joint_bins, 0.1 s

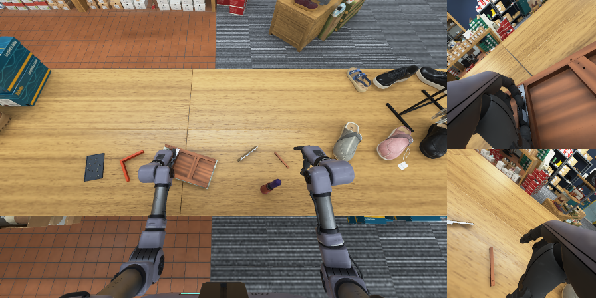R joints -8 21 117 16 -70 10, 440 -350 931, 0 1 -100, 100 0 0, 72, tips 15 -12 123, 26 105 124, 5 44 74, -11 40 66, -27 38 59. L joints -1 3 87 8 -45 -8, 480 281 787, 6 0 -100, -99 10 -6, 20, tips 16 -22 108, 23 -70 110, 5 -44 74, -11 -40 66, -27 -38 59. Torso joints 558. Base. Head 0 69. Camera 216 0 1645, 36 0 -93, 0 -100 0

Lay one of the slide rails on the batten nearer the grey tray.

128 124 128 120 127 135 163 128 131 128 128 126 128 128 128 128 128 128 128 128 128 128 127 129 134 128 123 129 69 128 132 129 128 125 128 128 128 128 128 128 128 128 128 128 128 128 128 128 128 128
